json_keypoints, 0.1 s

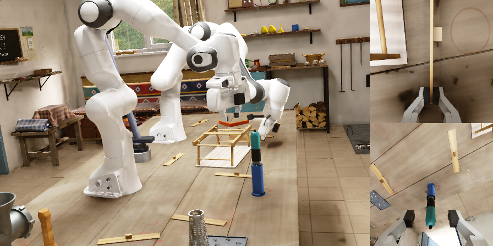R 495 -350 269, 0 0 -100, 49 87 0, 52. L 559 209 41, -36 7 -93, 20 98 0, 4. Camera 720 -1784 579, -26 94 -22, 97 24 -9
{"right": {"points": [495.3, -349.3, 388.7, 477.2, -381.1, 268.8, 513.0, -318.0, 268.6]}, "left": {"points": [602.5, 200.2, 152.8, 561.3, 220.3, 41.3, 556.6, 197.1, 41.3]}}

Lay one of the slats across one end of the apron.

{"right": {"points": [495.2, -349.3, 388.9, 477.2, -381.1, 269.0, 513.0, -318.1, 268.8]}, "left": {"points": [594.0, 193.6, 198.3, 556.4, 211.2, 85.2, 551.4, 191.9, 85.7]}}
